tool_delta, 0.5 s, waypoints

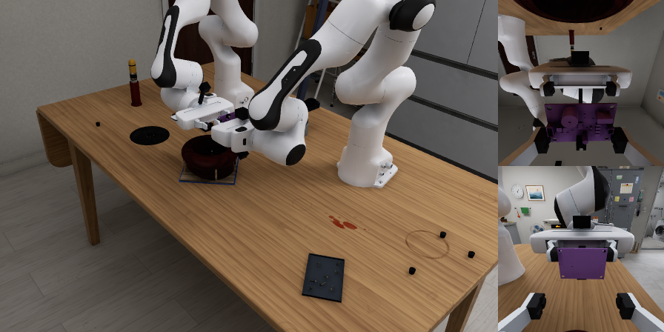R -80 652 1300, 66 1 -75, -75 0 -66, 80. L -43 620 1256, -66 1 75, -75 0 -66, 67. Camera 859, 1 53 85, 100 -3 0

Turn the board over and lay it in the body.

R500499509500500500500 L500499510500500500490
